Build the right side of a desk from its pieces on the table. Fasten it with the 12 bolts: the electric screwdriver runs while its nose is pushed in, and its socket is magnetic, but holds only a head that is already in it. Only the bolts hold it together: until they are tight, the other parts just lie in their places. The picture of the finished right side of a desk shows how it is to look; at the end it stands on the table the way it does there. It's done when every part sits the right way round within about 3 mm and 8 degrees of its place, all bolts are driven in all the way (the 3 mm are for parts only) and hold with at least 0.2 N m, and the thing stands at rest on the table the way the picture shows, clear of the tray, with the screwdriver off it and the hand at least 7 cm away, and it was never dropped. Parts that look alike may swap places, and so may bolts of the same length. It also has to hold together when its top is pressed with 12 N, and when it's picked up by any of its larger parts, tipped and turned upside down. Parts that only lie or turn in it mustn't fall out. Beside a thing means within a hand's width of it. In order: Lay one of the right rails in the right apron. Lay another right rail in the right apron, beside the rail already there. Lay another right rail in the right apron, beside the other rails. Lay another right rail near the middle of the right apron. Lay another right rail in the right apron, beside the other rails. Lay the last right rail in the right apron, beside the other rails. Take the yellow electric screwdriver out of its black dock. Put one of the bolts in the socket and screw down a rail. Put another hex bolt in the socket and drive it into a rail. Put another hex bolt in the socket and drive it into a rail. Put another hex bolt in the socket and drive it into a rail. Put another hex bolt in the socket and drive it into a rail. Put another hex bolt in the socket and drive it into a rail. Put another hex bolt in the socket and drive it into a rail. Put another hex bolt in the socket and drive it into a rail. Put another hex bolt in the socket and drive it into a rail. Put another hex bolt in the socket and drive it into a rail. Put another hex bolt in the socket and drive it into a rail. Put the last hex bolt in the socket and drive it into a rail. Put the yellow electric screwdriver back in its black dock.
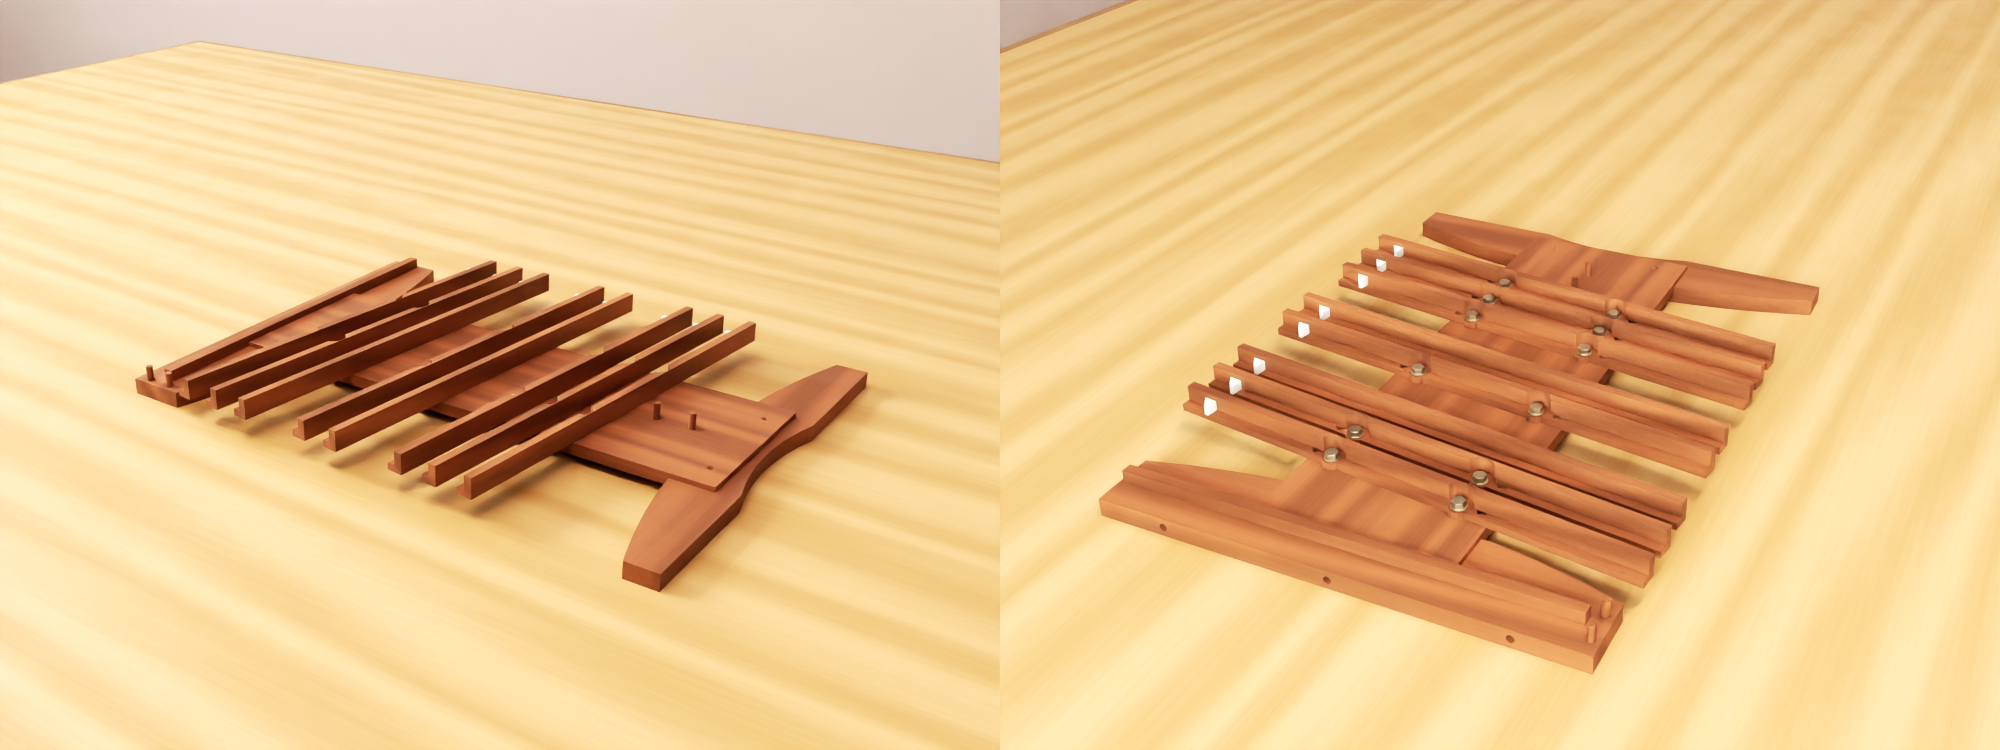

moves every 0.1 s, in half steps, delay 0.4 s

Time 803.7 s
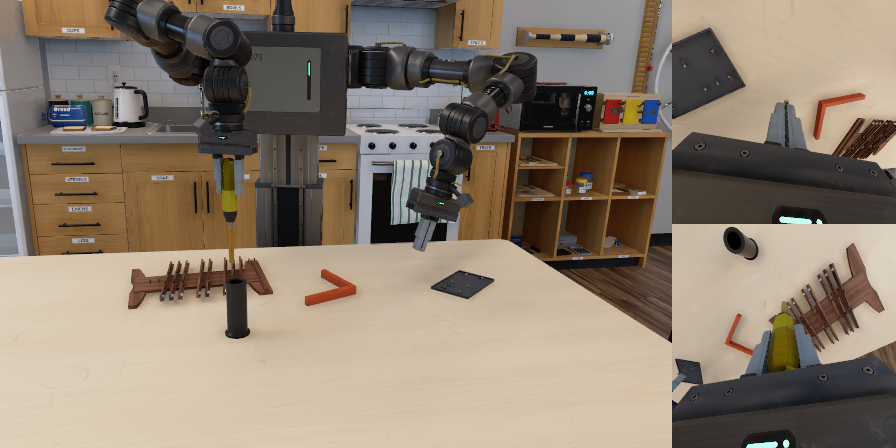C515 R449562535500600500401500517029e396471561 L545594555467594490409465475002e607502601

L404486476461540525500
L407496478459538524500e479534477
L407504480458536522500
L405512478456534522500
L402520477454532523500
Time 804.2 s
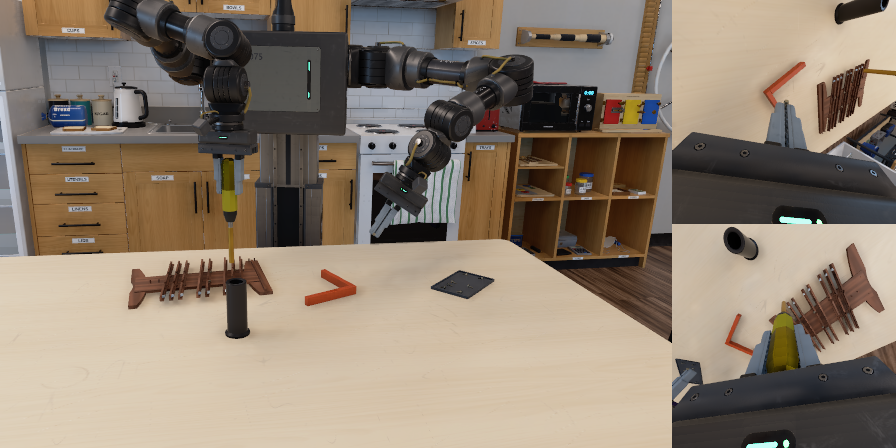C515 R448562535500600499401500517029e396471561 L519586549443580484419447523002e603505596

L402528477452530521500
L401534479449528520500
L404540481449524520500e438578471
L408544482449522520500
L410550481447520519500
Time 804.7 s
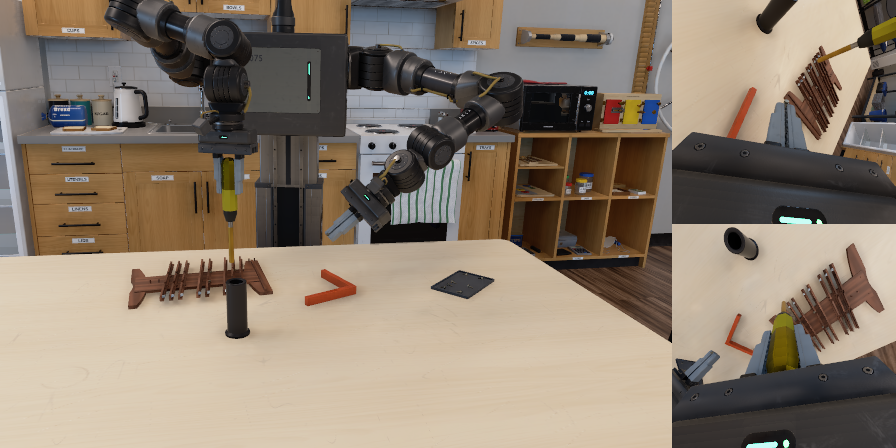C515 R448562535500600499401500517029e396471561 L494588543423560479444451566002e594519588

L414554480449516518500
L418552479457510516500
L426542479466506511500
L433526481477504506500
L442512485486502504500
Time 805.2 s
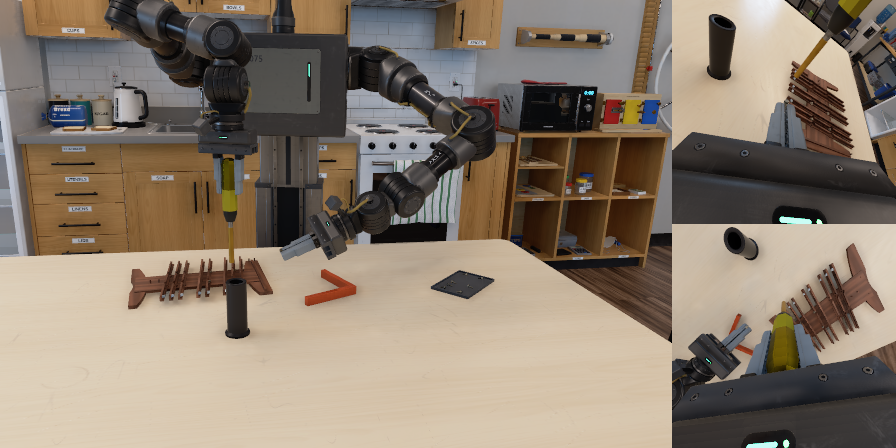C515 R448562535500600499401500517029e396471561 L470599538409535476468480593002e575540582

L454504490494500502500
L465498493
L476498494
L485498498
hold
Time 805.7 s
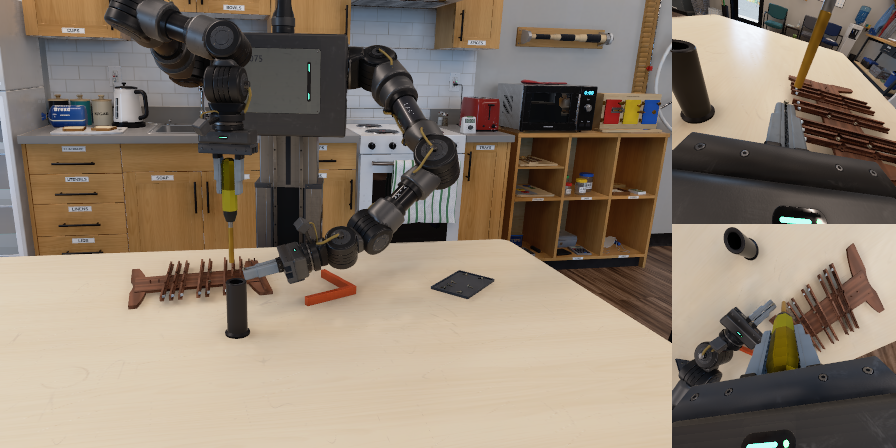C515 R448562535500600500401500517029e396472561 L452606533406521474474500597002e558551580

hold
L500500500
hold
hold
hold
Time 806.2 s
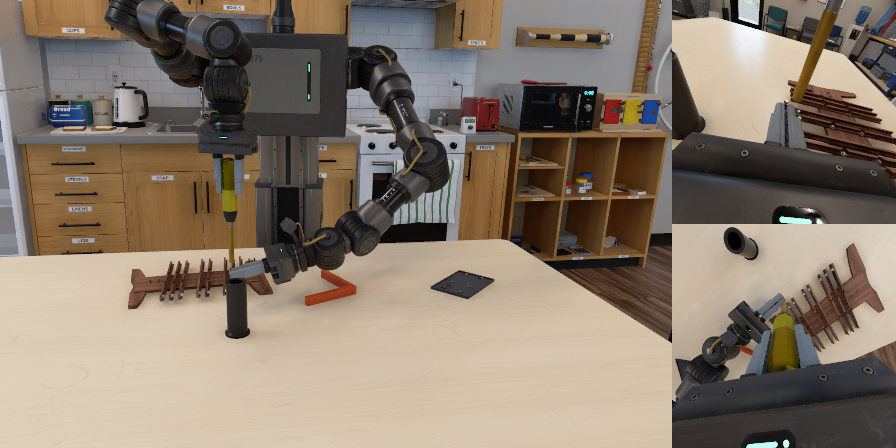C515 R448562535500600500401500517029e396472561 L448606532406521474473500596002e555552579

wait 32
R500498500
R498502494
R499506488502502499500
R499508488
R499506490500502500500
R498504494498502501500
L501498502
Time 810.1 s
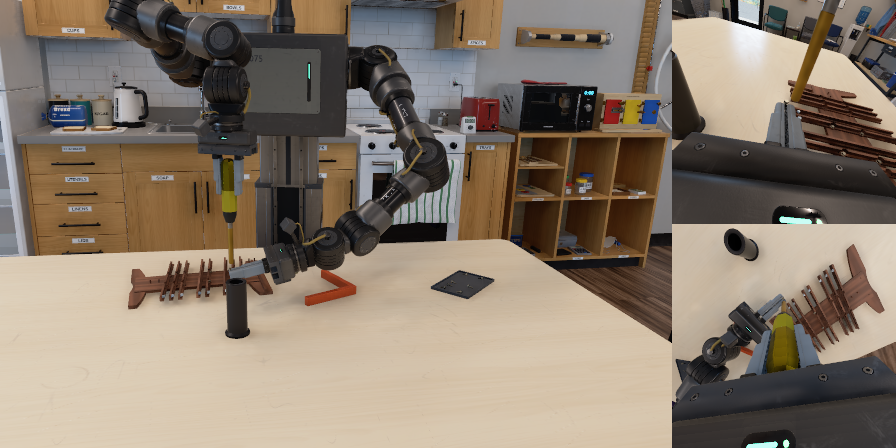C515 R448563534500600500402500517029e396472561 L448606532406521474474500596002e555552579

R500500500500502500500
R500500500500502500500
R500502500500502500500
R500502500
R498502501500506500500
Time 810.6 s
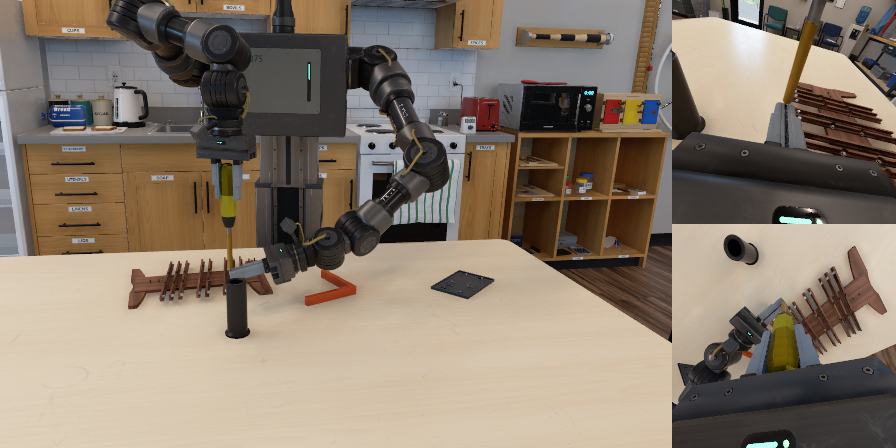C515 R448564532500600500402500519029e397474561 L448606532406522474473500596002e555552579

R496500501500512500500
R496500501500514500500
R499498502500514500500
R503498503500504500500
R505498503500490500500
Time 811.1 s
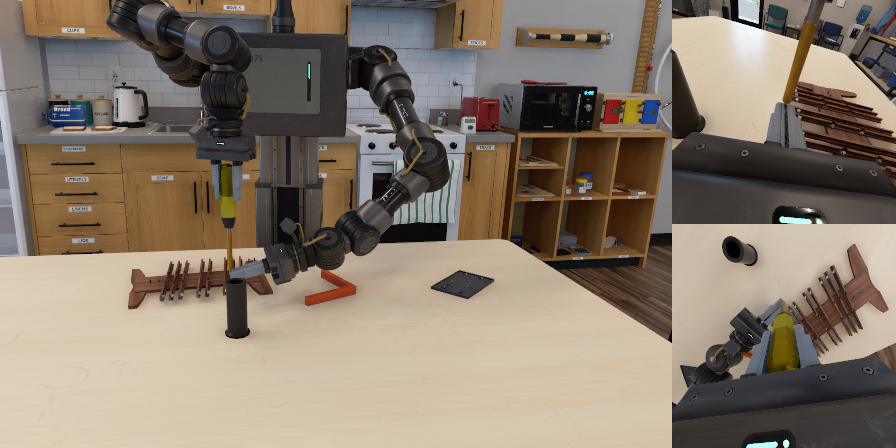C515 R448565532500600500403500524029e397474561 L448606532406521474474500596002e555552579

R505498503500478500500
R502498499500474500500
R499500498500478500500
R498500499499486498500
R496500501499498498500
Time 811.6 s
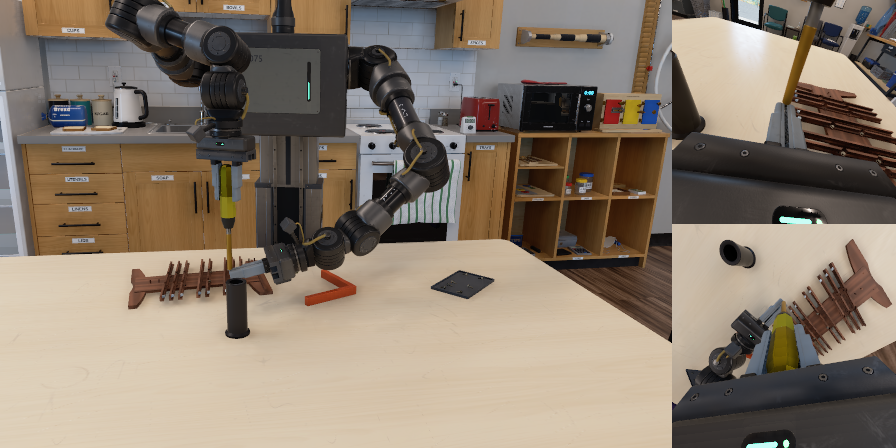C515 R448565533500600500402500522029e397474561 L448606532406521474474500596002e555552579

R498498501500510500500
R501498502500514500500
R501498502500512500500
R501498502500508500500
hold
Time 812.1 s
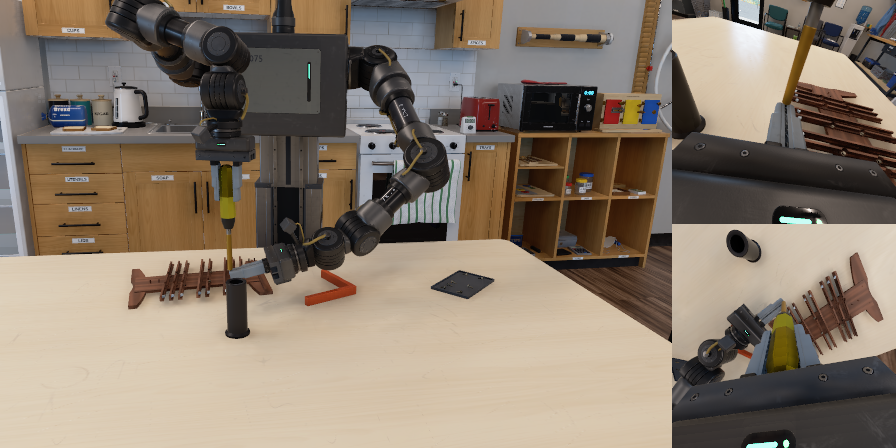C515 R448565532501600500401501514029e397474561 L448606532406522474473500596002e555552579

hold
hold
hold
hold
hold
hold
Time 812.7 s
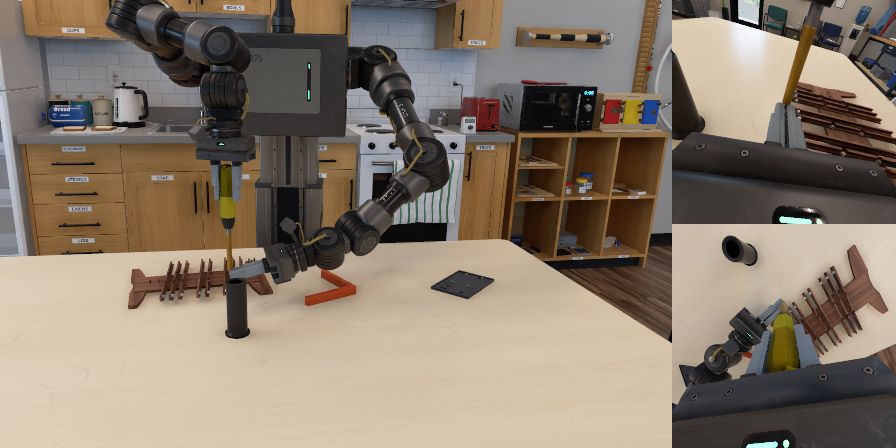C515 R448565532500600500402500520029e397474561 L448606532406521474474500596002e555552579

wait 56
L500500500500500500514
L500500500500500500508
hold
hold
hold
R496494501 L503500503500502500500
R492490500e493488504 L508500506499504498500
R488482501 L509502512498508494500
R489474507 L505502519497514490500
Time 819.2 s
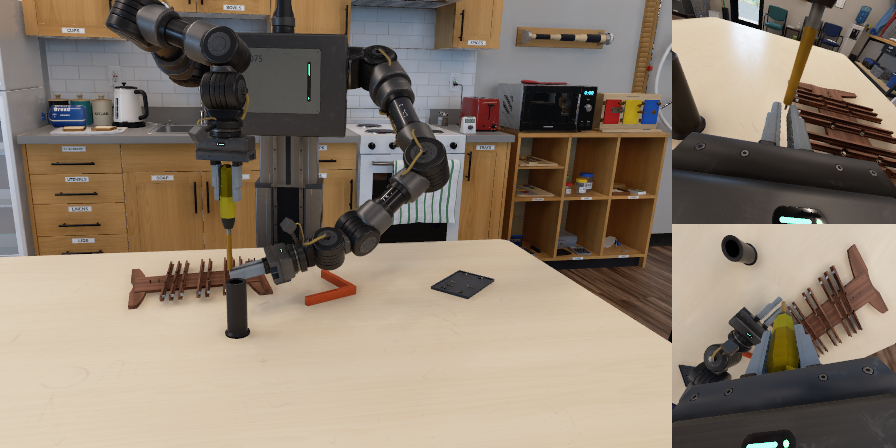C515 R448565533500600500402500520029e397474561 L448606532406521474474500596010e555552579

R491466519 L495504526498524484500
R494464533 L483506529498534478500
R499470550 L475506532498538476500
R503482565 L474508534498540476490
R505500573 L476508533498540478500
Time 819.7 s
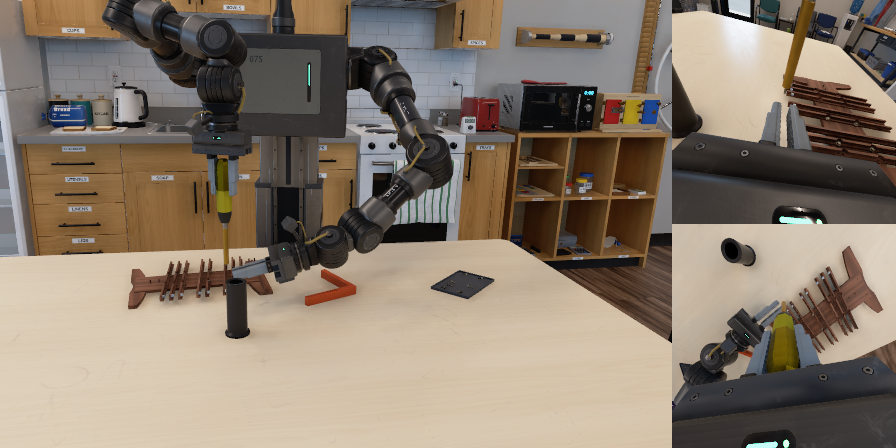C515 R446560534500600500402500520029e394471562 L449606535405527484484503599010e556547577

R507516573 L477506531498542478500
R510534566e502516493 L477506531499542480500
R511544557 L479508531499542480500
R510550545502500499500 L483512528500538484500
R508552537 L485514521501532487500
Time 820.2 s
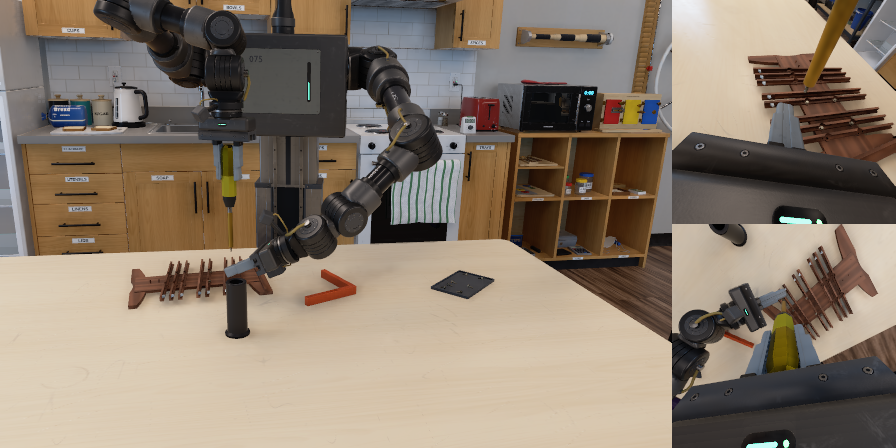C515 R446558550500600500402500520029e389468563 L443608544413546516520504598000e543535567

R504546524 L490518515500520492500
R503538518 L492518510498512494500
R501526510 L498518507
R502514506 L499512502
R501506502 L502508501
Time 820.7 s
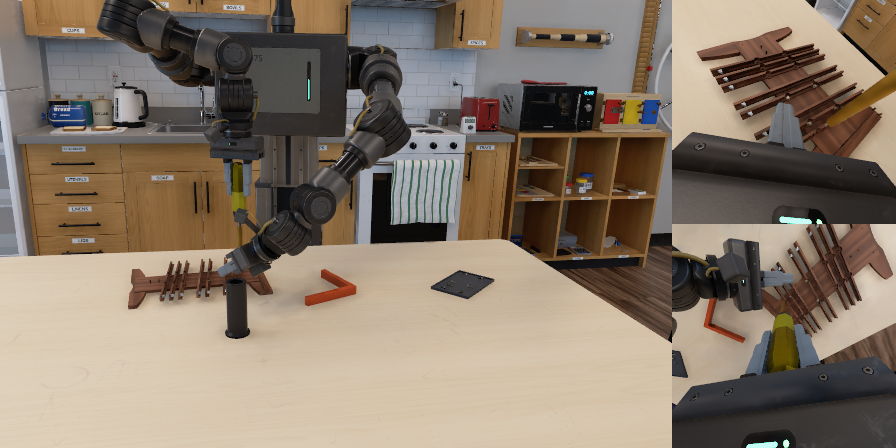C515 R448571561501600501402501520029e392477560 L438612550427556539548500588000e525529563

hold
hold
hold
hold
hold
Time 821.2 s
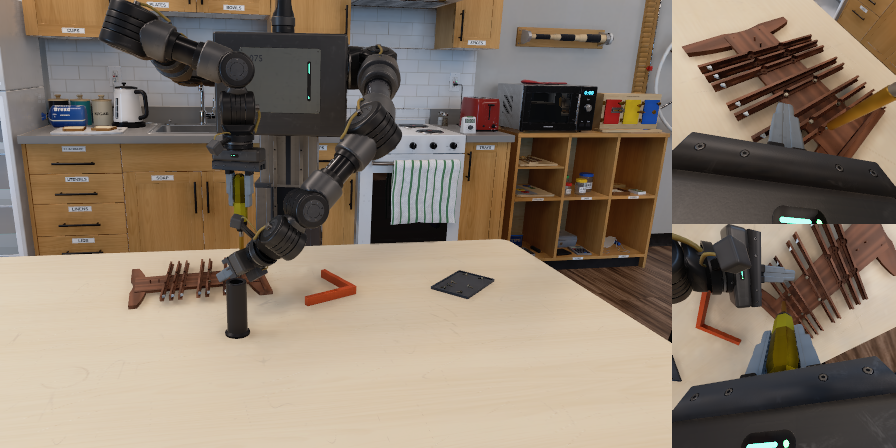C515 R449575562501600501402500520029e393480559 L438615550429558541550500587000e523531564

hold
hold
hold
hold
hold
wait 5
